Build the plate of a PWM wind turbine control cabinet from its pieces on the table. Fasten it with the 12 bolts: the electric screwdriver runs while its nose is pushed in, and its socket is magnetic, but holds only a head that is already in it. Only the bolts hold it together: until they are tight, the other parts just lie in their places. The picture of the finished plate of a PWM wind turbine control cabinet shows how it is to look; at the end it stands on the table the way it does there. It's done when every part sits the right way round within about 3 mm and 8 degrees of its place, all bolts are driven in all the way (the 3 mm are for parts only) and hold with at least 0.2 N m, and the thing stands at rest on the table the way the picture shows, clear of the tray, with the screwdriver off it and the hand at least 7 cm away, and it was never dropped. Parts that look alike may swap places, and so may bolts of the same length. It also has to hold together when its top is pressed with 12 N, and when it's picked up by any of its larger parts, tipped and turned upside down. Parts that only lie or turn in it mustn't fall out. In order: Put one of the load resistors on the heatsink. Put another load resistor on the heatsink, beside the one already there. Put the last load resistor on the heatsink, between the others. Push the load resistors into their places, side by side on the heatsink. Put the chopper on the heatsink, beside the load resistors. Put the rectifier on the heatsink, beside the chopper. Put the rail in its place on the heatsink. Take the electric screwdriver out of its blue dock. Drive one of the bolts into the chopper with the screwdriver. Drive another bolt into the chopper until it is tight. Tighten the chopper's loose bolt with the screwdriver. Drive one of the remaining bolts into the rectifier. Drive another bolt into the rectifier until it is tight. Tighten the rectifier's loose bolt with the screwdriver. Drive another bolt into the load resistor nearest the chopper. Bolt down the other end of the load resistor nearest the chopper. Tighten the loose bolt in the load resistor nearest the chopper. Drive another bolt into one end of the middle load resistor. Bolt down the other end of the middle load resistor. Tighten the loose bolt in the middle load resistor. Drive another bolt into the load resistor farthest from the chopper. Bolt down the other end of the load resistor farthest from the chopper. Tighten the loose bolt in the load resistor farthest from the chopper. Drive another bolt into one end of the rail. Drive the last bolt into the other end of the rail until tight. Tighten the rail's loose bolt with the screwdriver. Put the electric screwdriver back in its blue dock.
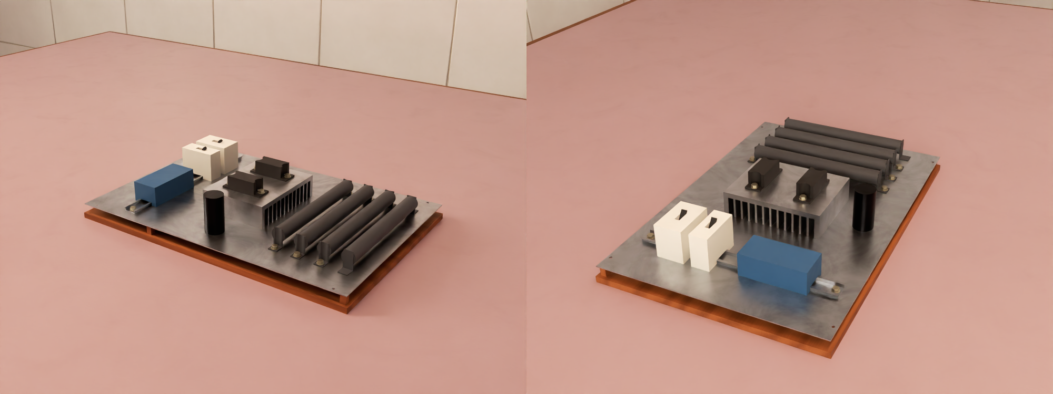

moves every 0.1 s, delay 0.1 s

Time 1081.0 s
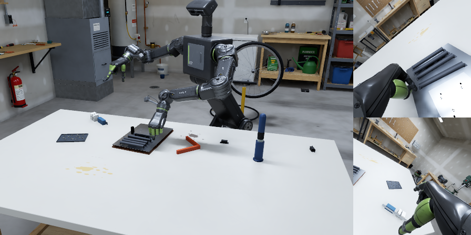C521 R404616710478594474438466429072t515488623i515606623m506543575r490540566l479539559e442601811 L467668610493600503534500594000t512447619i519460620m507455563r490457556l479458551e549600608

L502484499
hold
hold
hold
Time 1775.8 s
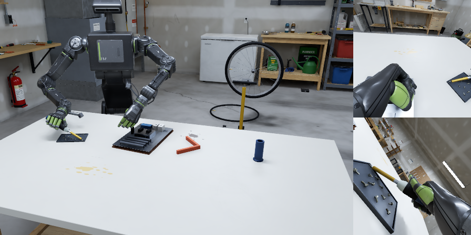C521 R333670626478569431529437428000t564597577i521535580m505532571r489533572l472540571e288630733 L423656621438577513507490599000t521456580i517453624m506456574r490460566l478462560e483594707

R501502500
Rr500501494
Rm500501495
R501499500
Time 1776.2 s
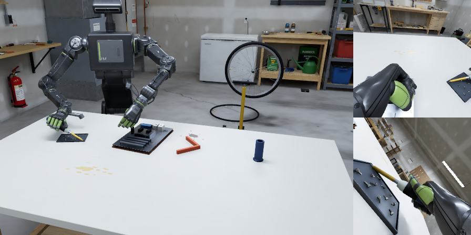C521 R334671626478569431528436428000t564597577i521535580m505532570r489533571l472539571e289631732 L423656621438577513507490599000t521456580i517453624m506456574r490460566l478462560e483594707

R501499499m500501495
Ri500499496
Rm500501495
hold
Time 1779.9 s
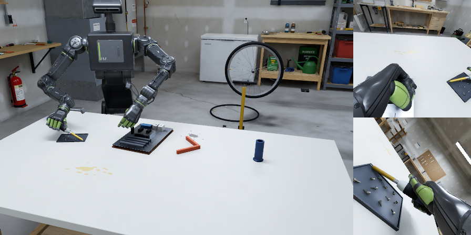C521 R334673628476584452514454412000t564598577i522534579m506531568r489533571l473539571e290629728 L423656621438577513507490599000t521456580i517453624m506456574r490460566l478462560e483594707

R501500502506503499500
R501500503508504499500i500499496
R501500503508505499500
R501500504509505499500
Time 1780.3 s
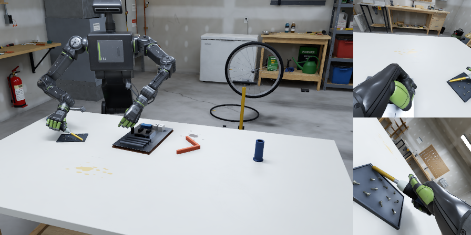C521 R334673629477588459510461409000t564598577i522534579m506530568r489532571l473538571e291628726 L423656621438577513507490599000t521456580i517453624m506456574r490460566l478462560e483594707

R501500503508504499500m499501495
R501499502505503500500r500502494
hold
Ri500499496
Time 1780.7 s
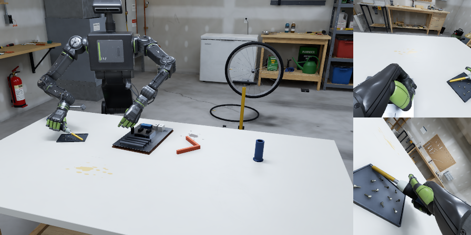C521 R335674631478593470504470405000t564598577i522534578m505530568r489532570l473538571e292628724 L423656621438577513507490599000t521456580i517453624m506456574r490460566l478462560e483594707

hold
Rm500501495
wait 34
R499497503
R499495505
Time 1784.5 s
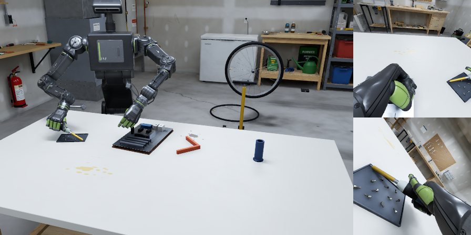C521 R335674631478593470503470405000t564598577i522534578m505530568r489532570l473538571e292628724 L423656621438577513507490599000t521456580i517453624m506456574r490460566l478462560e483594707

R498494504
R497494503e497496497
R495491503
R494489503
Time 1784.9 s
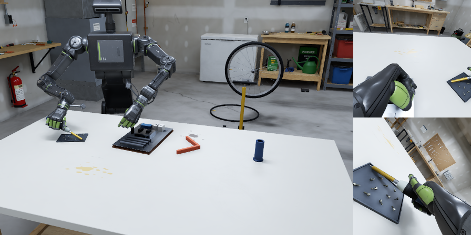C521 R334673632477593470503470405000t564597577i522534578m505530568r489532570l473538571e291627724 L423656621438577513507490599000t521456580i517453624m506456574r490460566l478462560e483594707

R496491502
hold
hold
hold
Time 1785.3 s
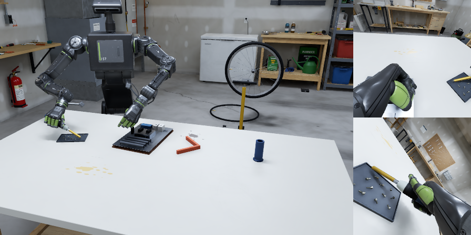C521 R332670633477593470504470405000t564597577i522534578m505530568r489532570l473538571e288626725 L423656621438577513507490599000t521456580i517453624m506456574r490460566l478462560e483594707

hold
hold
hold
hold
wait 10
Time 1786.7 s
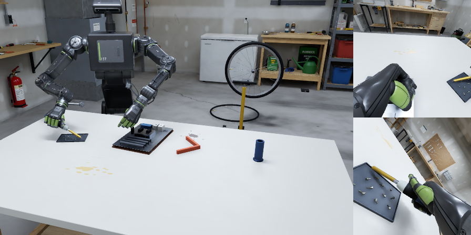C521 R332670632477593470504470405000t564597577i522534578m505530568r489532570l473538571e289626725 L423656621438577513507490599000t521456580i517453624m506456574r490460566l478462560e483594707

hold
hold
hold
hold
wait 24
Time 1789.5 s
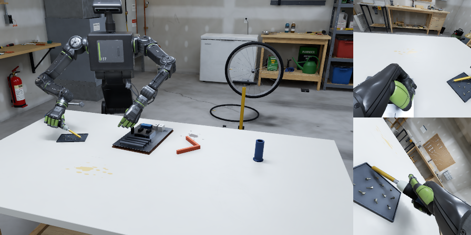C521 R332670632477593470504470405000t564597577i522534578m505530568r489532570l473538571e288626725 L423656621438577513507490599000t521456580i517453624m506456574r490460566l478462560e483594707

hold
hold
hold
hold
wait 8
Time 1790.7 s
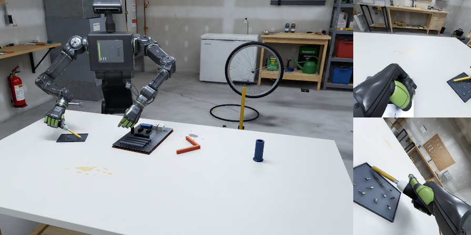C521 R332670632477593470504470405000t564597577i522534578m505530568r489532570l473538571e288626725 L423656621438577513507490599000t521456580i517453624m506456574r490460566l478462560e483594707

hold
hold
hold
hold
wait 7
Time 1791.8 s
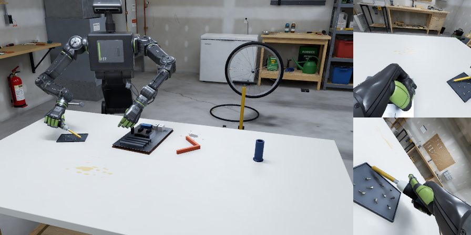C521 R332670632477593470504470405000t564597577i522534578m505530568r489532570l473538571e288626725 L423656621438577513507490599000t521456580i517453624m506456574r490460566l478462560e483594707

hold
hold
hold
hold
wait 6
